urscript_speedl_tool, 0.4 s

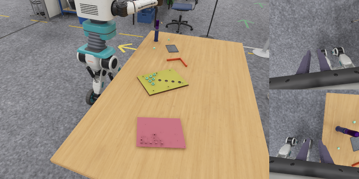R 24 494 1779, 0 100 0, 90 0 -43, 32. L -362 495 1964, 0 100 0, 90 0 -44, 25. Base. Camera 783, 0 64 76, 100 0 0

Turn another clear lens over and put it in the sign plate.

speedl(in_tool([-0.023, 0.042, 0.000, 0.00, 0.01, 0.12]), a=5) # right
rq_move(192) # right
speedl(in_tool([0.025, 0.043, 0.000, 0.00, 0.00, 0.11]), a=5) # left
rq_move(204) # left
set_base([0.041, -0.003, -0.239])
